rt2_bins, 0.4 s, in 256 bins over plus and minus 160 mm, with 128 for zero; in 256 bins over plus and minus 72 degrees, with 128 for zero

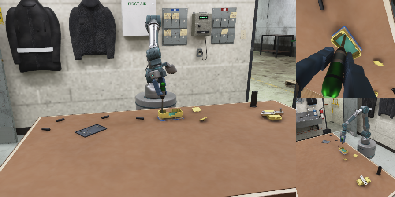R 428 206 158, 10 29 -95, -94 35 1, 29. Base. Camera 1810 648 550, -89 -35 -28, -36 93 -2

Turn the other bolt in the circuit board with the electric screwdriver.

0 128 128 128 128 128 128 255 128 128 128
